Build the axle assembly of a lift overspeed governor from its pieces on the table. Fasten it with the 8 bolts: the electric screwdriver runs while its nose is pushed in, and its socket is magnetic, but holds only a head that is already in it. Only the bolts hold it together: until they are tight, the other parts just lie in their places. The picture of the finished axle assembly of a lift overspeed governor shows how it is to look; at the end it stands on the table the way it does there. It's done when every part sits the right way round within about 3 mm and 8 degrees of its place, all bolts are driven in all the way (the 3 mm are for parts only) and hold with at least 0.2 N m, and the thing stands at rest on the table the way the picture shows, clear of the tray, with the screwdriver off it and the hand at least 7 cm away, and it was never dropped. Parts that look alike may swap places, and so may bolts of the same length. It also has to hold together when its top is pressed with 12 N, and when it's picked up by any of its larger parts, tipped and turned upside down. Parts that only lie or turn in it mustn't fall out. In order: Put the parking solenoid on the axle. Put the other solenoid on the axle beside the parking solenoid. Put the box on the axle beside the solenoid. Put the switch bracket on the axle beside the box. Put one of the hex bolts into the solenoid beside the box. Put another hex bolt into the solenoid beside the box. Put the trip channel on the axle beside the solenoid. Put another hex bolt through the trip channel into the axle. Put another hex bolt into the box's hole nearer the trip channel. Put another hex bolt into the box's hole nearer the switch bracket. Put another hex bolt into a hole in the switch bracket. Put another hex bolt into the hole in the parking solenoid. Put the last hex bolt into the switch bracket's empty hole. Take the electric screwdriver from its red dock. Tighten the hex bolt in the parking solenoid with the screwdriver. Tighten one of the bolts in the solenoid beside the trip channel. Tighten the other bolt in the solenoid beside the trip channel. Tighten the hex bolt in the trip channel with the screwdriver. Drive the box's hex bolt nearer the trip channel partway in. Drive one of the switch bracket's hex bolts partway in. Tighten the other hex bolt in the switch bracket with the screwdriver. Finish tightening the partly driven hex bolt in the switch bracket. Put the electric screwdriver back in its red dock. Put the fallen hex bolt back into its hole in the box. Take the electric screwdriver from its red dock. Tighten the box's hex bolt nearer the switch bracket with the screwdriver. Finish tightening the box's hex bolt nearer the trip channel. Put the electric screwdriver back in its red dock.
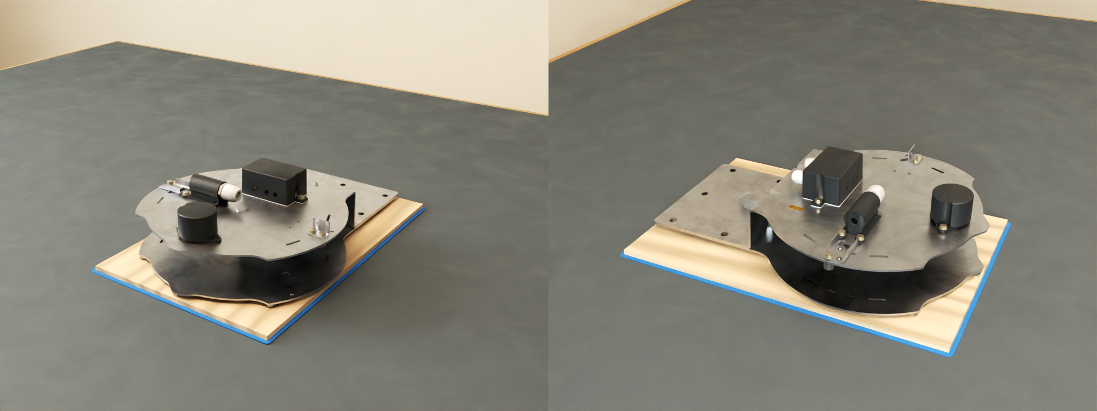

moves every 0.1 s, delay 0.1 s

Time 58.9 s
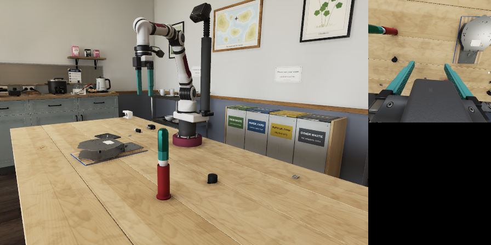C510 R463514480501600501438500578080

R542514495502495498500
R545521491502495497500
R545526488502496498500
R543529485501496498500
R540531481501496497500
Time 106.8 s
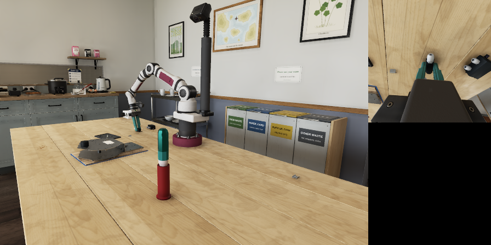C510 R419587641521597485560500580018

R496480478500474502500
R494482468500469502500
R493485460500467502500
R491487455499466502500
R490489453499466502500
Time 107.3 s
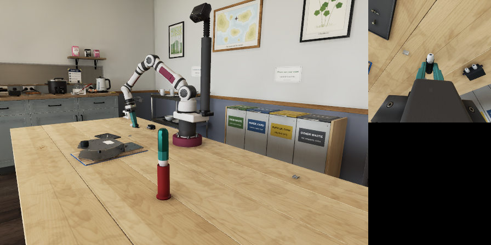C510 R418578627521598496517500599018

R489490452499466501500
R488491451499466501500
R488492450499466501500
R488493449499467501500
R487493449499467501500
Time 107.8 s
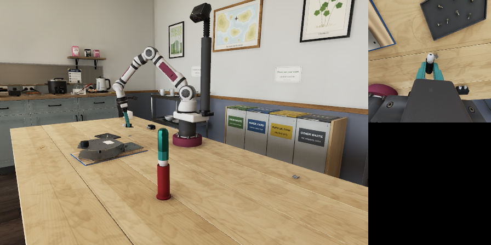C510 R413572603517598509455500589018

R486494448499467501500
R484495448500467500500
R484496448500468500500
R485496448500468500500
R485496448500468501500
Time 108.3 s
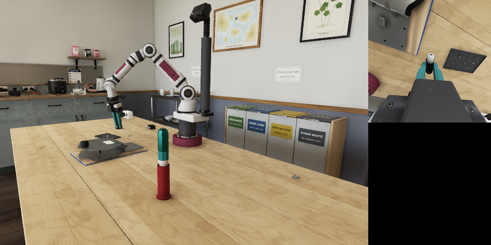C510 R406569577509598518412499548018

R484496449500468501500
R483497448500468500500
R483499448501468500500
R483500450501467500500
R484500452501466500500
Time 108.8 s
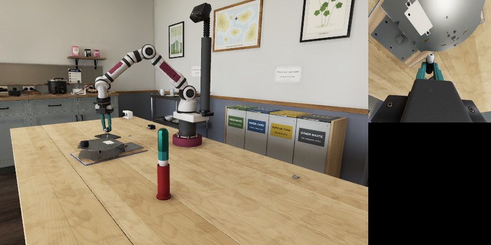C510 R397567551497597522400499491018

R486502457501467501500
R490506463501469501500
R493510475501475501500
R495512487501483501500
R497512495501491500500
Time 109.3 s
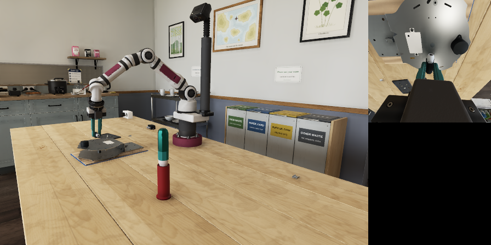C510 R391569531485597520421500439018

R499509498500496500500
R499506499
hold
hold
hold
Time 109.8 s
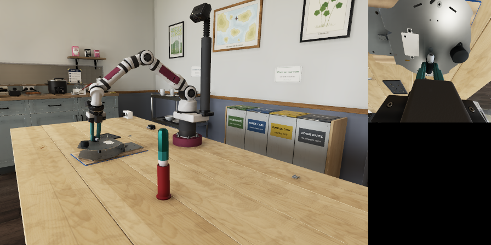C510 R389574530483597519426500432018

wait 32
R501501500
R501502500
hold
hold
hold
hold
hold
hold
hold
hold
hold
hold
hold
hold
R500501501
hold
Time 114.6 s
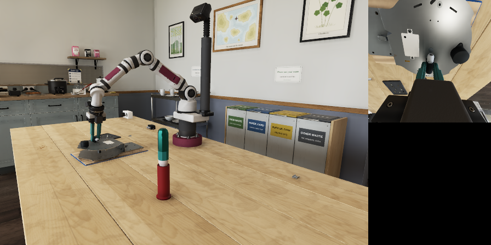C510 R390574530483597519426500432018

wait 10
R500501500
R500502500
R500502500
R500502500
R500501500
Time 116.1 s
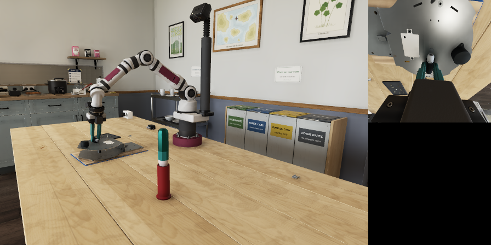C510 R390575530483597519426500432018

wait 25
R500500500500500500515
R500500500500500500508
hold
hold
hold
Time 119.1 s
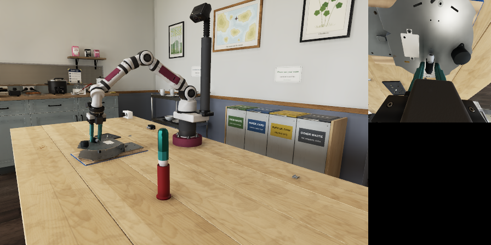C510 R390575530483597519426500432026

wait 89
R500497500
R500493500
R500488500
R500484500500501500500
R502484506500505500500
R505486514500510500540
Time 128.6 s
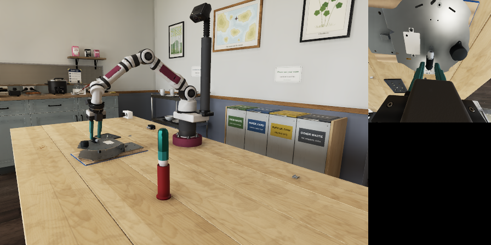C510 R390570530483597519426500433026

R511491527499514499540
R516495539499517499540
R519498546499518499540
R521499547499517499536
R521500548500516498500
